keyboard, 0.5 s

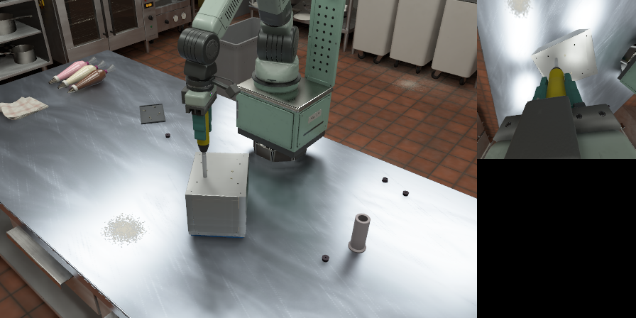R -90 592 989, 0 100 0, 27 0 96, 32. Camera 892, 0 57 82, 100 0 0

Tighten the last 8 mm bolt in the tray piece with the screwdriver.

> f2 x32
